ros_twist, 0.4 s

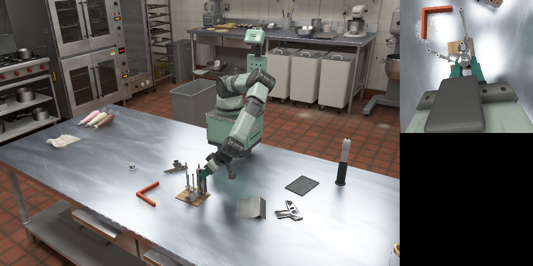R 462 123 128, 0 -64 -77, -100 -1 0, 24. Camera 1507 891 947, -72 -54 -43, -59 81 -4

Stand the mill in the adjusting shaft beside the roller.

twist: {linear: {x: 0.000, y: -0.001, z: -0.018}, angular: {x: 0.00, y: 0.00, z: 0.00}}
gripper: {position: 0.000}
